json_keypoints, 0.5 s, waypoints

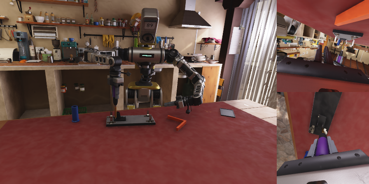R 506 -221 946, 1 0 -100, 82 57 0, 30. L 396 121 852, -33 -89 -31, 94 -34 0, 8. Base. Camera 1499 -140 1274, -96 6 -29, 5 100 3
{"right": {"points": [505.1, -221.0, 1066.2, 485.4, -235.3, 946.1, 526.1, -206.9, 946.3]}, "left": {"points": [435.5, 228.4, 888.6, 409.4, 116.3, 851.9, 383.5, 125.7, 851.9]}, "base": [0.0, 0.0, 0.000]}

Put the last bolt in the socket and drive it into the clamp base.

{"right": {"points": [505.5, -221.0, 1064.0, 498.0, -226.8, 943.9, 514.4, -215.3, 944.0]}, "left": {"points": [435.3, 228.5, 888.4, 409.8, 116.1, 852.0, 382.8, 125.9, 852.0]}, "base": [-0.2, 0.0, 0.000]}
